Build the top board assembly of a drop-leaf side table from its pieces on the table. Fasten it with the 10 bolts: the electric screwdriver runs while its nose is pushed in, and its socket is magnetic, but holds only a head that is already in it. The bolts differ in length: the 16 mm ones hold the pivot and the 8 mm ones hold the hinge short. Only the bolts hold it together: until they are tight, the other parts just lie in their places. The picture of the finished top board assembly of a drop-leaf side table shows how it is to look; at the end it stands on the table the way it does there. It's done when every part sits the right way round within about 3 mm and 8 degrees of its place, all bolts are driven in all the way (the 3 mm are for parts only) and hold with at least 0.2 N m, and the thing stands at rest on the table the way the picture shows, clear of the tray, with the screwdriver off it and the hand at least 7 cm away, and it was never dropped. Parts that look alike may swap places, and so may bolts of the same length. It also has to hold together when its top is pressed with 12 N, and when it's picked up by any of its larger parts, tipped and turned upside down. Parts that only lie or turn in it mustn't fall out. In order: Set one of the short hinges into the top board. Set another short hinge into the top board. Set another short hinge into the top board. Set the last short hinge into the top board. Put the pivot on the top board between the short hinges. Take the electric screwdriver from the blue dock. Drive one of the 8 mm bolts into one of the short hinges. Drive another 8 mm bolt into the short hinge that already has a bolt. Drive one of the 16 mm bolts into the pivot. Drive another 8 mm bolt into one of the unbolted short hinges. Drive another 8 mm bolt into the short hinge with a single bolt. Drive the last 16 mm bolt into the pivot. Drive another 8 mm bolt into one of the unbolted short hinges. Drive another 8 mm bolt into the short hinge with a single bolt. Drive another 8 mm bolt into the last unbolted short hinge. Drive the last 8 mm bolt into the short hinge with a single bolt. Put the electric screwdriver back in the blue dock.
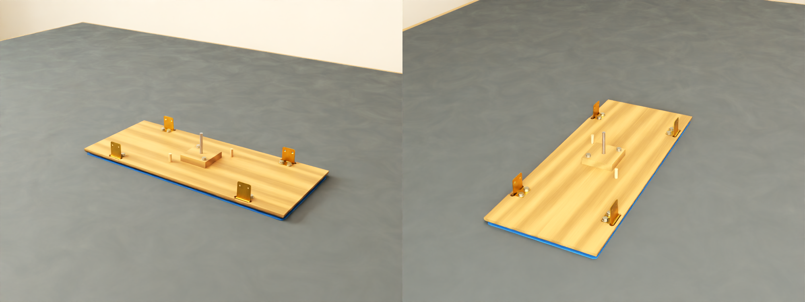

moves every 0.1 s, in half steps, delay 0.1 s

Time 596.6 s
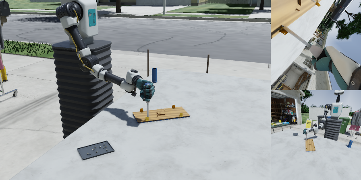C521 R511633569482513403598511483000t536563603i520536570m506534570r491531565l478530563e427608654

R498498496
R498498492
hold
R500496500
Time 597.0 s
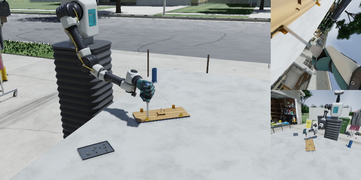C521 R511634568482513403598512483000t536563603i520536570m506534570r491531565l479530563e427607653

R504492506
R506492510l500509482
R506494508
R502498506
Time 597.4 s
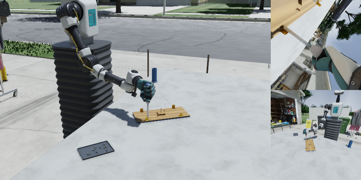C521 R512633569482512402598512483000t536563603i520536570m506534570r491531565l479530563e428607654

R494498502
R490498502r498513489
R492496502i502510485
R498498502
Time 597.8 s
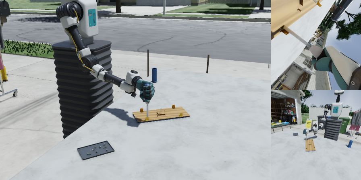C521 R511634569482512402598511483000t536563603i520536570m506534570r491531565l479530563e427608654

R504498498
R508498496
Ri501510485r499513490l499508483
R502498502
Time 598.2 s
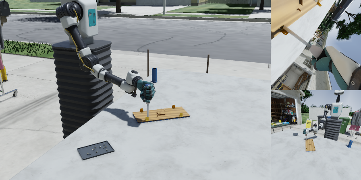C521 R512634568482513403598512483000t536562603i520535570m506534570r491531564l478530563e428607653

R498498504
R496498506
hold
Rl500509483
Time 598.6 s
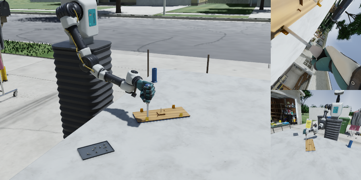C521 R512634568482513402598512483000t536562603i520535570m506534570r491531565l478530563e428607653

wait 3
Rl500509483
hold
hold
Rr498513490
Ri501510486
R496500502
R494502500
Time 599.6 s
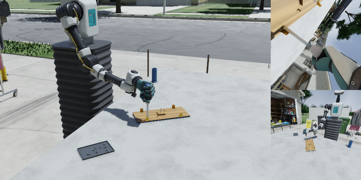C521 R511634568482513403598512483000t536562603i520535570m506534570r491531565l478530563e427607653

R496504500
hold
Rl501509482
hold
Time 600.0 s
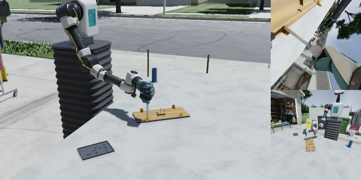C521 R511635568482513403598511483000t536562603i520536570m506534570r491531565l478530563e427607653

R498502504
R496502504m499511492
R496500502
hold
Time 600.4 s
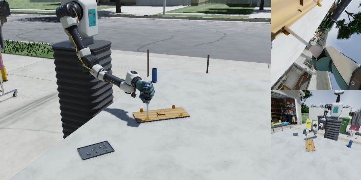C521 R511635568482514403598511483000t536563603i520536570m505534570r491531565l479530563e427607653

R498502500
Rl500509483
Ri500510486
R498500502
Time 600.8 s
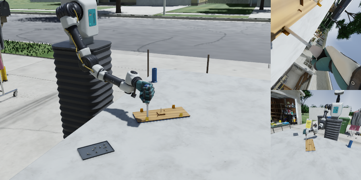C521 R511635568482514403598511483000t536563603i520536570m505534570r491531565l479530563e427607653

hold
Rm500511491
hold
Ri501510486
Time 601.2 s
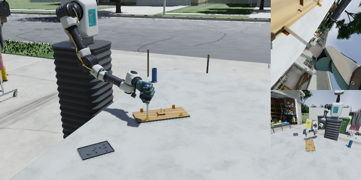C521 R511635568482514403598511483000t536563603i519536570m505534570r491531565l479530563e427607653

hold
Rr499513490
hold
Rl499508483
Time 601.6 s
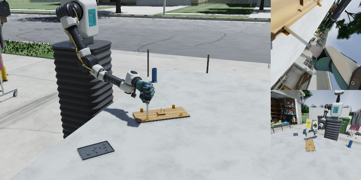C521 R511635568482514403598511483000t536563603i519536570m505534570r491531565l479530563e427607653

R498502504
R500504504
hold
hold
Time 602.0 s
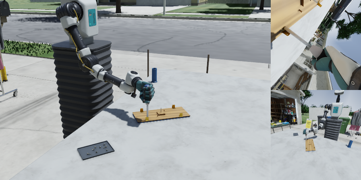C521 R511635568482514403598511483000t536563603i519536570m505534570r491531565l478530563e427607653

R498504502
Rl500509483
hold
Rl501509482
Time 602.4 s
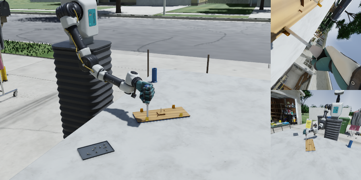C521 R511636568482514403598511483000t536563603i519536570m505534570r491531565l478530563e427607653

hold
Ri502510486
hold
R498504504
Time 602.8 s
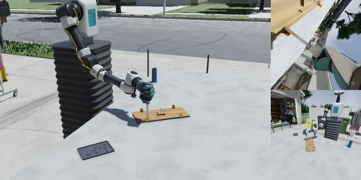C521 R511636568482514403598511483000t536563603i520536570m505534570r491531565l479530563e427607653

hold
hold
hold
hold
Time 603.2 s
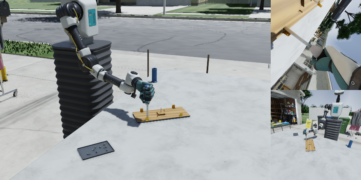C521 R511636568482514403598511483000t536563603i520536570m505534570r491531565l479530563e427607653

Rr498512489
Ri501510485
Rl500508482
hold
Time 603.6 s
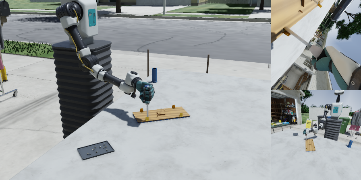C521 R511636568482514403598511484000t536563603i520536570m505534570r491531564l479530563e427607653

hold
Rr498513490
hold
hold
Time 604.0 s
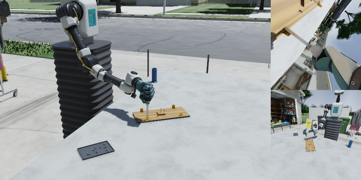C521 R511636568482514403598511483000t536563603i520536570m505534570r491531565l478530563e427607653

R500502502498498502500
R502498502498490502500
R502494506494484500500i500510485
R497490522482488497500
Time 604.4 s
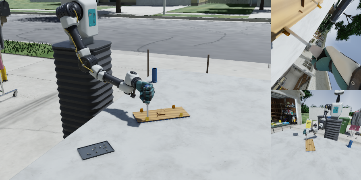C521 R512635568488513402599511489000t536563603i520536570m505534570r491531565l478530563e425608652

R491490540470496495500
R488492552464500495500
R488496556460500493500
R488498554460498493500r499513490
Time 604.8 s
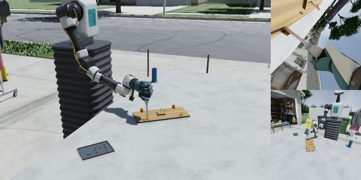C521 R510633577489491401599503488000t536563603i519536570m505534570r491531565l478530563e421610655

R488502548466498495500
R493504536474500497500l500509483
R495502524484500497500i501510485
R498500514
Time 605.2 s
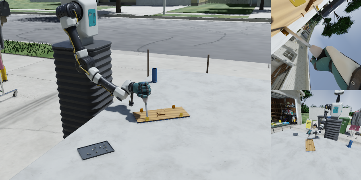C521 R508632584489473404599497489000t536563603i519536570m505534570r491531565l478530563e421610657

R498500508
R498494506500500502500
R498488510
R496474514
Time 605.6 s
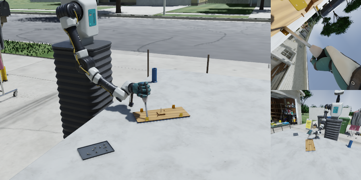C521 R508632585489472405599497489000t536563603i520536570m506534570r491531565l478530563e420611658

R496466514
hold
hold
hold
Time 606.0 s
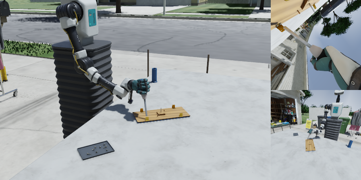C521 R507628587489472405599497489000t536563603i520536570m506534570r491531565l478530563e418612660

hold
R500494502
Rr498513490
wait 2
Ri502510486
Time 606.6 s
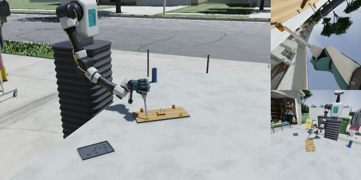C521 R508628587489472405599497489000t536563603i520536570m506534570r491531565l478530563e418612660

hold
hold
hold
hold
hold
Ri501510485
hold
hold
hold
hold
hold
hold
hold
Ri500510485
hold
hold
hold
hold
hold
hold
hold
Ri501510486
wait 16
R498484502
R492468500502502498500
R468470489506506492500i502510485
R439486476511510484500
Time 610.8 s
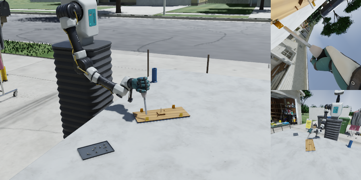C521 R505624586487474404599495487000t536563603i520536570m506534570r491531565l478530563e416613660

R415500467515512477500m499510490
R405504467515514475500
R403506467515516475500
R405506469515516473500
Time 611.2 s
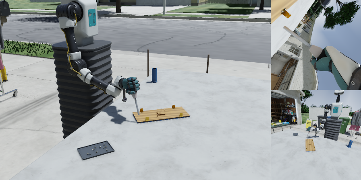C521 R486626578474487404595481477000t536563603i520536570m505534569r491531565l478530563e404615659

R405506469517516471500i501510486
R405506471517516471500m500511491l500509484
R403506475517516471500
R401504480517518471500
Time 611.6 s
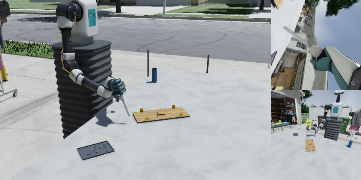C521 R465629572463505407587466464000t536563603i520536570m506534570r491531565l478530563e391615658

R400502486517518471500
R400502490519516471500
R402504494519516469500
R404504497519516469500
